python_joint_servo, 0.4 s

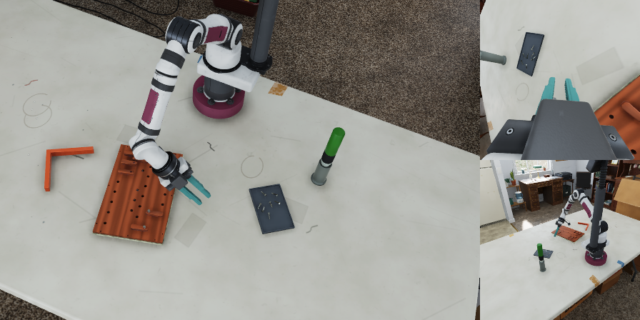R joints 4 49 94 26 70 -101, 403 119 67, -14 61 -78, 68 -51 -53, 20. Camera 1062 356 1255, -56 -13 -82, -37 92 11
arm.servo_j([0.070, 0.863, 1.638, 0.446, 1.214, -1.759])
arm.gripper.move(0.020)

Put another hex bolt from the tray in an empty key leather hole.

arm.servo_j([-0.242, 0.987, 1.317, -0.075, 1.568, -1.440])
